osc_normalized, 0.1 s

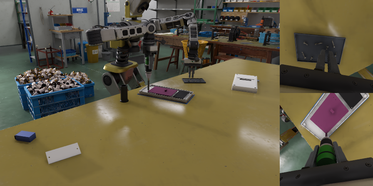R 330 -288 174, 1 -1 -100, 87 -50 1, 37. L 454 89 40, 0 -1 -100, -91 -42 0, 9. Base. Camera 955 -1370 490, -50 79 -36, 85 53 0

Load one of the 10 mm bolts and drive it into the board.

[0.000, 0.000, -0.005, 0.000, 0.000, 0.000, 0.51, 0.000, 0.000, 0.000, 0.000, 0.000, 0.000, 0.83, 0.000, 0.000, 0.000]
